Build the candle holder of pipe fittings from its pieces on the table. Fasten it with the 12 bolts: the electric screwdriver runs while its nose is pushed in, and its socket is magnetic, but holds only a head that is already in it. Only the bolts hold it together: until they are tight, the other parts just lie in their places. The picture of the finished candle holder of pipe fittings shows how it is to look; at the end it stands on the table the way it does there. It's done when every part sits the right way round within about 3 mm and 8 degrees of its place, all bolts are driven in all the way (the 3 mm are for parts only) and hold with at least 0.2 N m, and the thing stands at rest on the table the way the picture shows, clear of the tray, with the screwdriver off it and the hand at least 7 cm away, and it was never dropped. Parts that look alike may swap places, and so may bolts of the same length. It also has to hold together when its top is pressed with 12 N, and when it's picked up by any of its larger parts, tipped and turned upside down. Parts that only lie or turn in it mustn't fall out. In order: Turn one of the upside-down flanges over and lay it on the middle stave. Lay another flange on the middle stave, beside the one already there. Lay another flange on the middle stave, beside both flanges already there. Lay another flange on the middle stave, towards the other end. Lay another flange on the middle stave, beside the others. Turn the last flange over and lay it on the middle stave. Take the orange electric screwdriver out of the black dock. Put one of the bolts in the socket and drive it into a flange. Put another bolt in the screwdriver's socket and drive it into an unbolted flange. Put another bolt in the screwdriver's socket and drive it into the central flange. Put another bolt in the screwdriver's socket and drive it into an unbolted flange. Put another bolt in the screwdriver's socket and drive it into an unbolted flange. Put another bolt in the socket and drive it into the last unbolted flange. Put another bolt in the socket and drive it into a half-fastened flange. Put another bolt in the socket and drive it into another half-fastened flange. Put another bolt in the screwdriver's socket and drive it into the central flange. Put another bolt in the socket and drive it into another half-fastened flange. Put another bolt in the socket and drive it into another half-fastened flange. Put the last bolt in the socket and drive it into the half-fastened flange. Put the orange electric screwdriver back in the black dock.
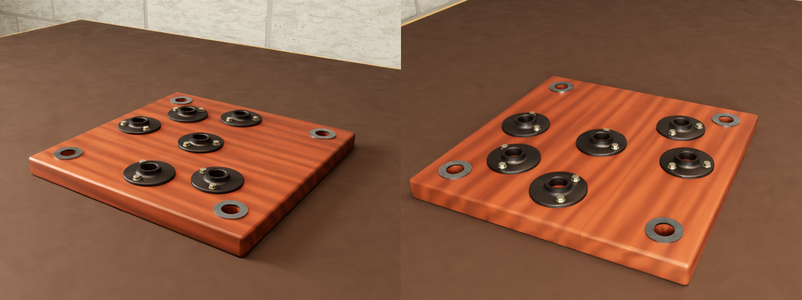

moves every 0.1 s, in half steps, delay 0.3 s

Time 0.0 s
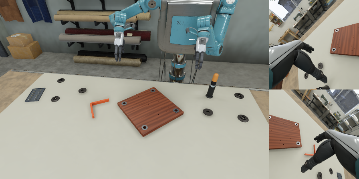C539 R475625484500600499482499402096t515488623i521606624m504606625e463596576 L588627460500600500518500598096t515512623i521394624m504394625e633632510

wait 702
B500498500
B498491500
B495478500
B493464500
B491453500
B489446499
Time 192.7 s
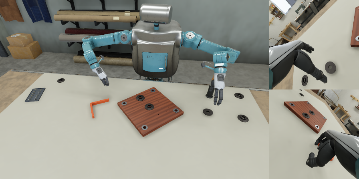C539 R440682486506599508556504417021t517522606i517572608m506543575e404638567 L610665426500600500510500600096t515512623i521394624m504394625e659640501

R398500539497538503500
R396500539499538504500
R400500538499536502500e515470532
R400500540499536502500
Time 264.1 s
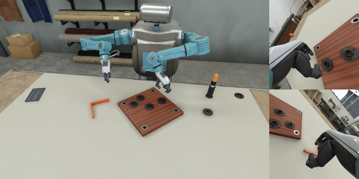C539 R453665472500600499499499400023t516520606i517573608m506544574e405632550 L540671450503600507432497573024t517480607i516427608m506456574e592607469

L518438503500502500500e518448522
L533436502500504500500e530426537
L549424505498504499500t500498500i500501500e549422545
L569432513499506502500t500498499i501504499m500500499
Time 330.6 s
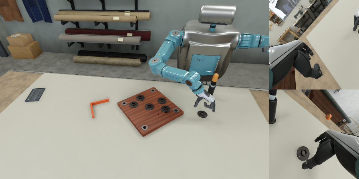C539 R600685422501600499590499457066t515493624i515603625m506544574e533647485 L684644424500600500527500596023t517480607i517427608m506457574e752612483

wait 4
Rt500502501i500498501
Rt500511502i500493501
R500502500t500516501i500488501
R500506500t500514499i500488497
R499510502t500510495i500489493
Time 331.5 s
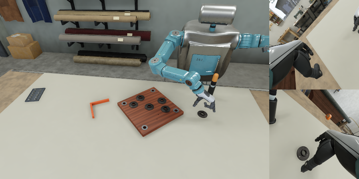C539 R600685422501600499590499457070t515489623i515603625m506544574e533647485 L684644424500600500527500596023t517480607i517427608m506457574e752612483

R501512503t500509488i500489485
R501516503t500511484i501489485
R503518503501500503500t500509486i501490489
R503520503t500508492i500497495
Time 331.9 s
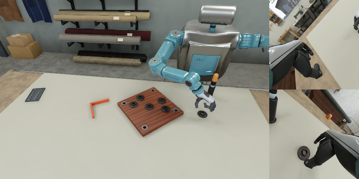C539 R600687422501600500590499457044t516506622i515586621m506544574e533647485 L684644424500600500527500596023t517480607i517427608m506457574e752612483

R503520503t500503497i500497499
R501520503t501505499i501497500
R501518503t500502499i500497499e499500502
R501514503501500503500t501510498i502490497m500500498
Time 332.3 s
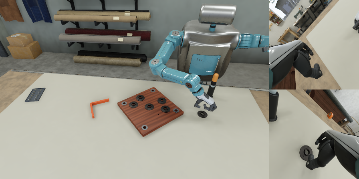C539 R601691423500600500590500457027t516518607i516576608m506544574e533649485 L684644424500600500527500596023t517480607i517427608m506457574e752612483

R499508502t501516495i502484493m500500497
R499506502t502517495i503484494m500500497
Rt500495502i499506503m500500502
Rm500500502
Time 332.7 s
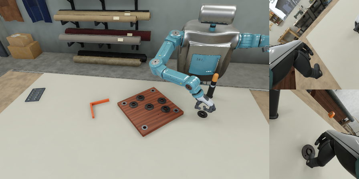C539 R601694424499600501590501457018t516524605i517569606m506544573e534649486 L684644424500600500527500596023t517480607i517427608m506457574e752612483

hold
Ri499505501m500500501
hold
hold
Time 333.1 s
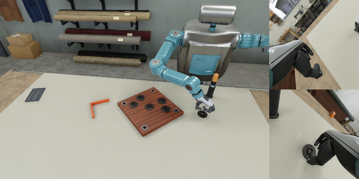C539 R601695424499600501590501457016t517525606i517569607m506544573e534650486 L684644424500600500527500596023t517480607i517427608m506457574e752612483

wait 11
R500502500
R500504500
R501508498
R501512498
R502518501
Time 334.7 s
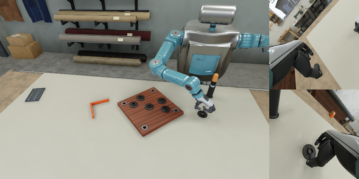C539 R601695424499600501590501457021t517522607i517572607m506544574e534650486 L684644424500600500527500596023t517480607i517427608m506457574e752612483

R502520501
R500518500
R500514500
R500508500
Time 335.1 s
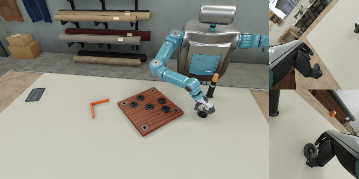C539 R601698424499600501590502457021t517522607i517572607m506544574e534651486 L684644424500600500527500596023t517480607i517427608m506457574e752612483

R500504500
Rt500501500i500499500
Rt501507500i501494500
Rt501510500i501492500
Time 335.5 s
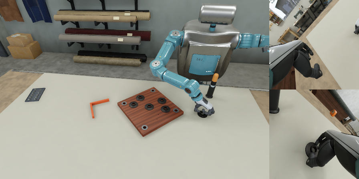C539 R601701423499600501590501457021t517522607i517572607m506544574e535652486 L684644424500600500527500596023t517480607i517427608m506457574e752612483

Rt500502499i500498499m500500499
Rt500502499i500498499m500500497
Rt500503498i501497498
Rm500500497
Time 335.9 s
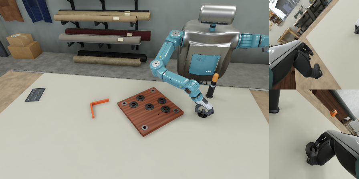C539 R601701424499600501590501457013t517528607i517567608m506544574e535652486 L684644424500600500527500596023t517480607i517427608m506457574e752612483

Rt500504499i500496499m500500497
Rt500505499i500495499m500500497
Rm500500497
Rm500500497
Ri501495498m500500497
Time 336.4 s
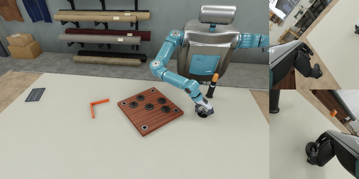C539 R601701424499600501590501457012t517528606i518566607m506544570e535652486 L684644424500600500527500596023t517480607i517427608m506457574e752612483

Rt501505498m500500497
Rm500500497
hold
Rm500501498
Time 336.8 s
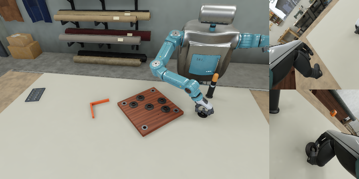C539 R601700424499600501590501457012t517528607i517566607m506544566e535652486 L684644424500600500527500596023t517480607i517427608m506457574e752612483

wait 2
R500500500
R500496500
R497486501500502500500
R492474500
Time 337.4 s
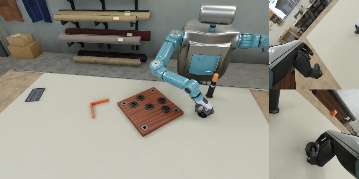C539 R601700423499600501590501457012t517528606i518566607m506545563e535652486 L684644424500600500527500596023t517480607i517427608m506457574e752612483

R482462497498506499500
R472452495498510499500
R460450494500514500500
R448452492502516501500t500505498
